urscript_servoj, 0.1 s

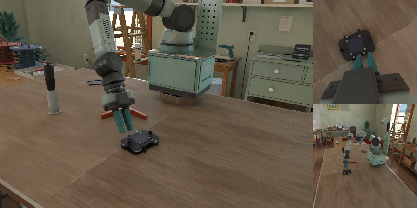R joints 34 65 35 112 -13 4 -74, 464 29 41, 20 47 -86, 92 -39 0, 18. Camera 1023 478 414, -80 -48 -37, -52 85 3
servoj([0.6019, 1.1404, 0.6093, 1.9615, -0.2210, 0.0780, -1.2856])
rq_move(206)

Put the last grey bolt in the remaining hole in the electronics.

servoj([0.7084, 1.0802, 0.6401, 2.0434, -0.2124, 0.0615, -1.2757])
rq_move(225)
